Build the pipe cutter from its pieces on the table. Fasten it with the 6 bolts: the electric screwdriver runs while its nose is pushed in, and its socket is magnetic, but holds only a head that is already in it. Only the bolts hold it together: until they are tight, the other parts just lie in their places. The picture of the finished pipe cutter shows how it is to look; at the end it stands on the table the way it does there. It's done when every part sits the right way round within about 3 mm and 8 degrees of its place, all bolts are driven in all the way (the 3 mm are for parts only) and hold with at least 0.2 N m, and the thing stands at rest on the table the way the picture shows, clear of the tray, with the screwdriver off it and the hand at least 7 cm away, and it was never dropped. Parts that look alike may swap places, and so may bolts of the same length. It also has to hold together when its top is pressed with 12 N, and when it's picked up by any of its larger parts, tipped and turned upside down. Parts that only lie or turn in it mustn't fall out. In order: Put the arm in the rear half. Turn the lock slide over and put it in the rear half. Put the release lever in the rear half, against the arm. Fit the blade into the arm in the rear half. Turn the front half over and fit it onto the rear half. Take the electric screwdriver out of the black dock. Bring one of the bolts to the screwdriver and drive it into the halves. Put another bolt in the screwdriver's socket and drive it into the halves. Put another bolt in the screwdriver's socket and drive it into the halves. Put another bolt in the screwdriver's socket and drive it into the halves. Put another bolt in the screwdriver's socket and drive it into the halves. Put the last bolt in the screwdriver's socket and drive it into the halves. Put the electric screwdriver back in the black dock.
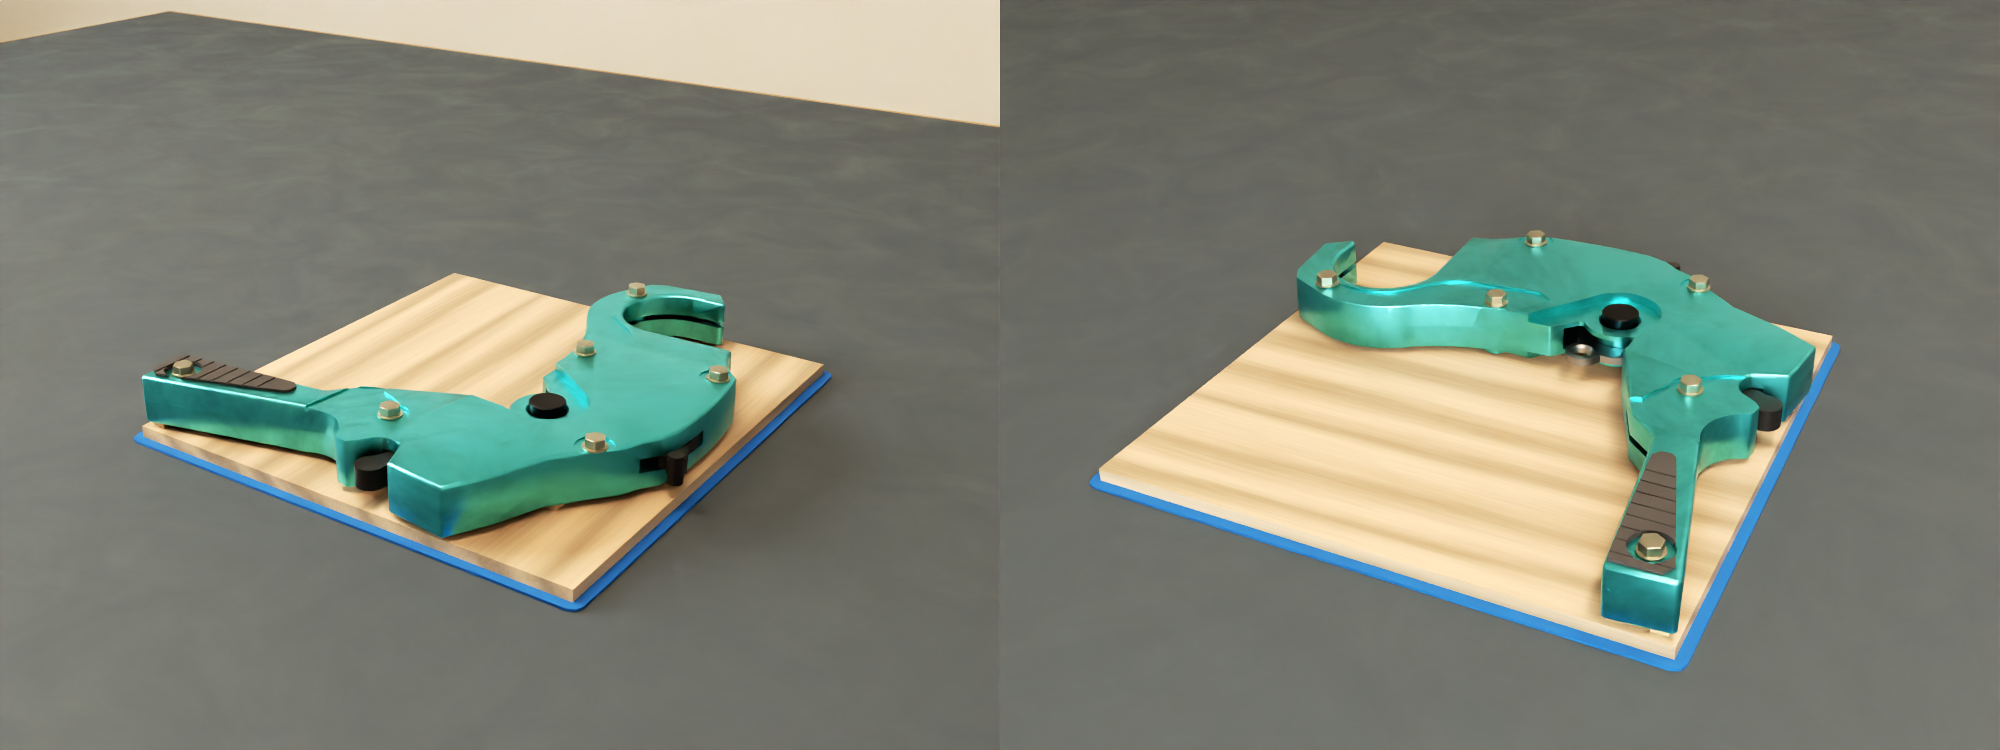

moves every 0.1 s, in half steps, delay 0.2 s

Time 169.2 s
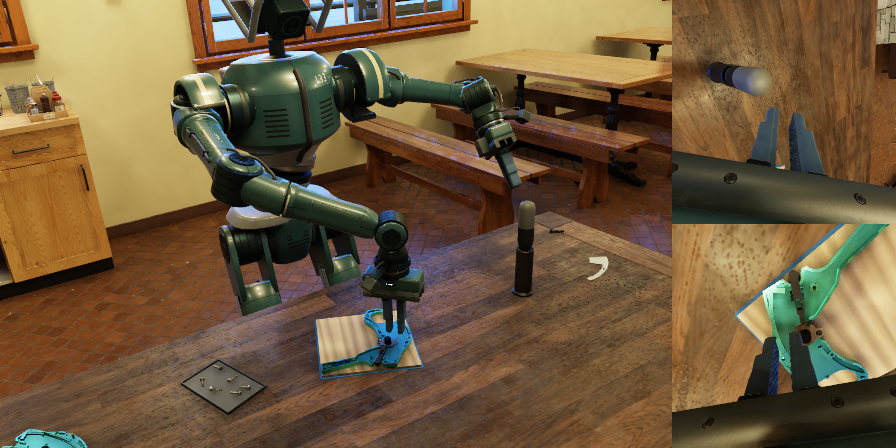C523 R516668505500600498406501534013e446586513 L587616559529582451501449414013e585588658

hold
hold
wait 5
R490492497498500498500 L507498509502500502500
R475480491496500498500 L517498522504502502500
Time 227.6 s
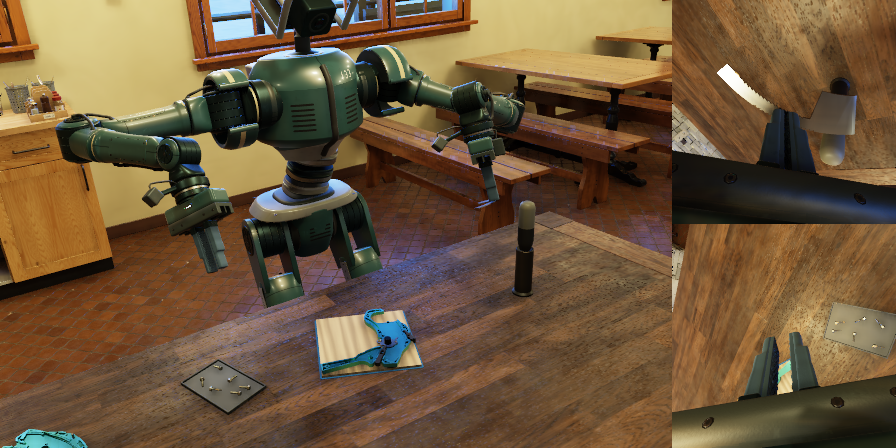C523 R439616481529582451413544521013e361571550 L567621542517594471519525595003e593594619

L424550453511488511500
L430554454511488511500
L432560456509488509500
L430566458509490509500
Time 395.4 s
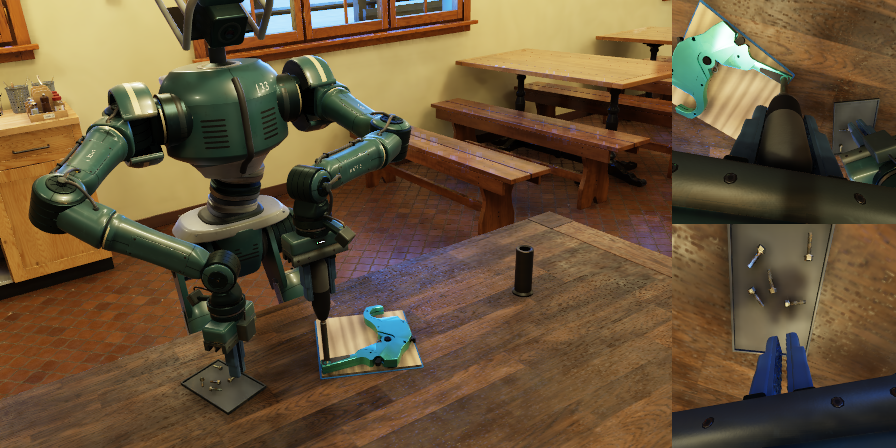C523 R439673485499600500536500593007e373583488 L481639494500600500414500450036e520584558

hold
hold
hold
hold
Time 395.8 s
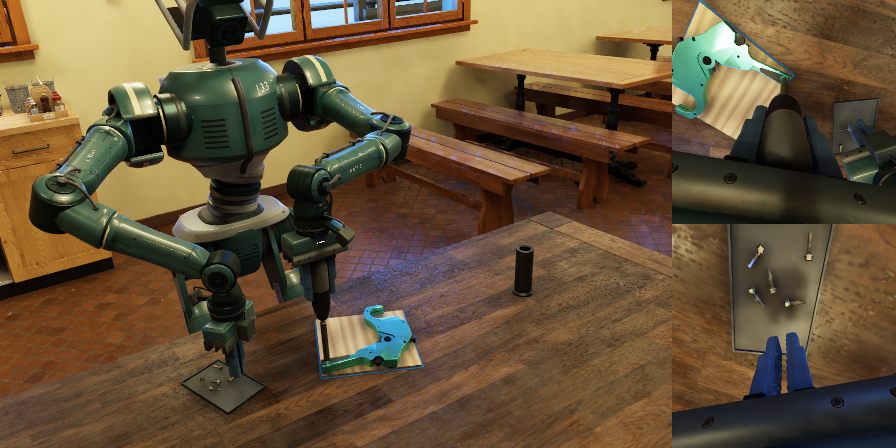C523 R439673485499600500536500593007e373583488 L481639494500600500414500449036e520584558

hold
hold
hold
hold
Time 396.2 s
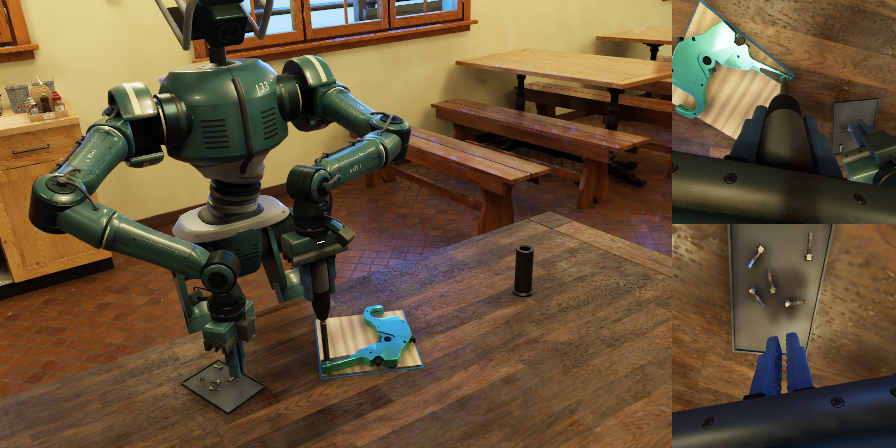C523 R439673485499600500536500593007e373583488 L481639494500600500414500450036e520584558

hold
hold
hold
hold
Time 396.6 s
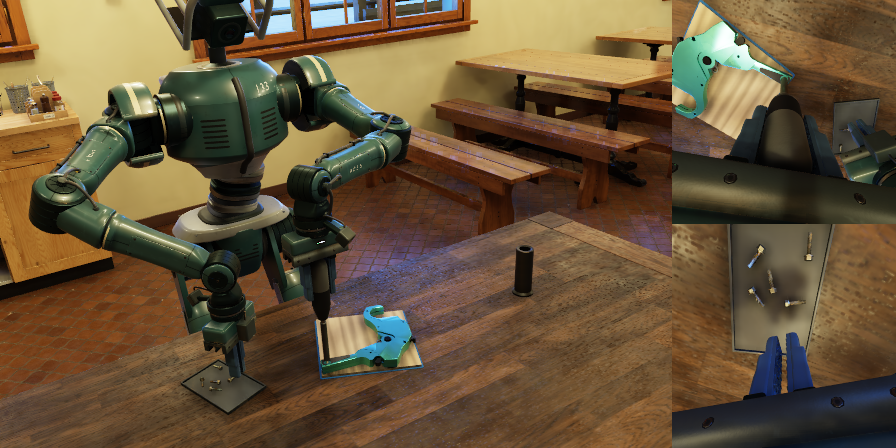C523 R439673485499600500536500593007e373583488 L481639494500600500414500449036e520584558

hold
hold
hold
hold
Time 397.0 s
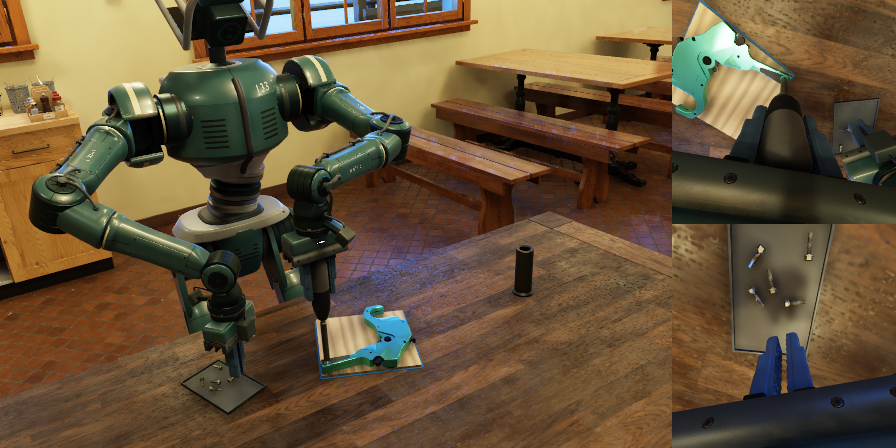C523 R439673485499600500536500593007e373583488 L481639494500600500414500450036e520584558

hold
hold
hold
hold
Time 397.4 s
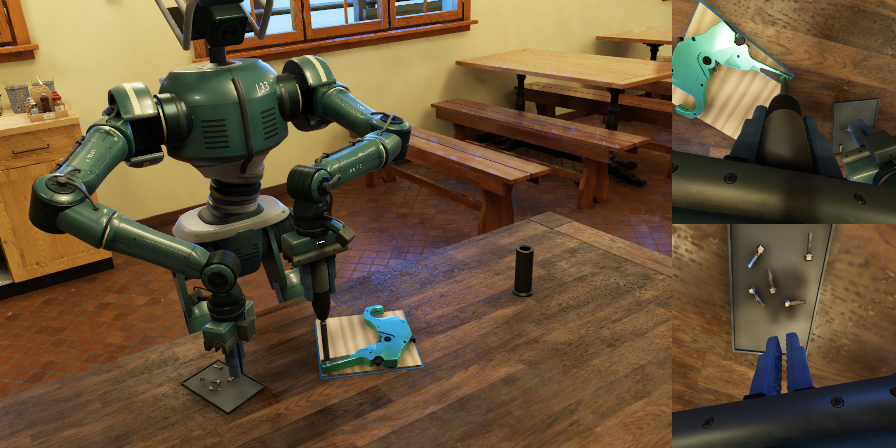C523 R439673485499600500536500593007e373583488 L481639494501600500414501450036e520584558

hold
hold
hold
hold
